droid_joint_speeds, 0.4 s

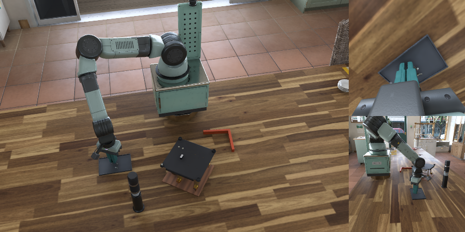R joints 86 73 49 107 -80 50 -142, 288 -364 23, -4 3 -100, 47 88 0, 6. Camera 1272 -223 1213, -71 11 -70, 18 98 -3

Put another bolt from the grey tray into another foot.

[-0.14, -0.17, 0.20, 0.13, 0.58, 0.39, 0.39, 1.00]
